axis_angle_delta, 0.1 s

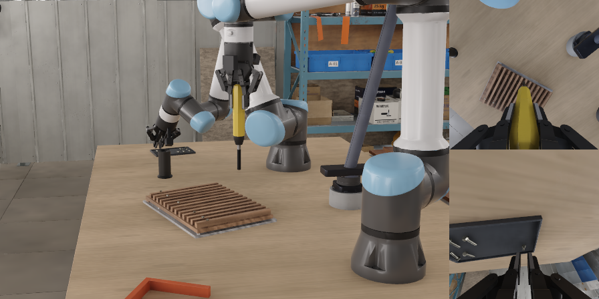R 478 -688 41, 23 -59 -78, 97 21 14, 11. L 292 -48 291, -1 -1 -100, -76 65 0, 29. Camera 569 1569 539, -14 -96 -23, -99 15 0

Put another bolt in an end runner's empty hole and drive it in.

right position: 0.0 0.0 0.0; gripper: 1.0
left position: -2.2 0.4 0.5; rotation: 0.00 0.04 -1.00 16.0; gripper: 1.9
